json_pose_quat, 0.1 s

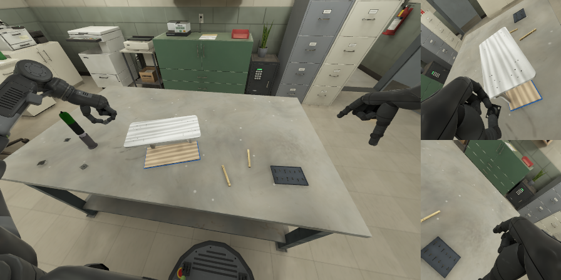R 471 -360 1092, 1 0 -100, 97 26 1, 71, tips 15 -12 123, 15 105 124, 6 43 74, -10 40 66, -21 39 60. L 484 503 1003, 0 0 -100, -50 87 -1, 5, tips 18 -32 106, 18 -60 108, 7 -45 63, -11 -43 56, -22 -42 51. Base. Head 9 43. Camera 100 13 1365, 68 11 -72, 15 -99 -1
{"right": {"position": [0.471, -0.360, 1.092], "rotation": [0.002, 0.609, 0.793, 0.002], "gripper": 0.071, "thumb": [0.015, -0.012, 0.123], "index": [0.015, 0.105, 0.124], "middle": [0.006, 0.043, 0.074], "ring": [-0.010, 0.040, 0.066], "little": [-0.021, 0.039, 0.060]}, "left": {"position": [0.484, 0.503, 1.003], "rotation": [0.002, -0.257, 0.966, -0.003], "gripper": 0.005, "thumb": [0.018, -0.032, 0.106], "index": [0.018, -0.060, 0.108], "middle": [0.007, -0.045, 0.063], "ring": [-0.011, -0.043, 0.056], "little": [-0.022, -0.042, 0.051]}, "base": [0.000, 0.000, 0.000], "head": [0.148, 0.753]}

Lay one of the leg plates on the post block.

{"right": {"position": [0.472, -0.360, 1.092], "index": [0.016, 0.106, 0.124], "middle": [0.006, 0.044, 0.075]}, "left": {"position": [0.498, 0.474, 1.025], "rotation": [0.002, -0.241, 0.971, -0.001], "gripper": 0.000, "thumb": [0.018, -0.036, 0.104], "index": [0.019, -0.055, 0.105], "little": [-0.021, -0.041, 0.051]}}
